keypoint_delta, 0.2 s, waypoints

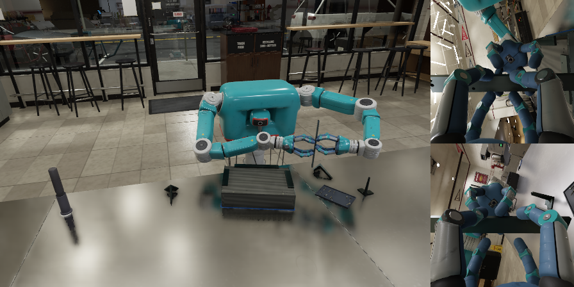R 415 586 1116, 95 0 -30, 15 86 48, 54, tips 0 -34 123, 34 0 123, 0 33 124, -33 0 123. L 441 567 1111, -95 0 31, 15 87 47, 32, tips 0 22 121, 24 0 122, 0 -23 121, -22 0 121. Base. Camera 793, -1 45 89, 100 3 0

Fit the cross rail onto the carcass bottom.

R506499497498497499500505503t500501500i499500500m500500500r501500500 L500500500498487493502512507t500491496i483500492m500516492r515500493 B500500500
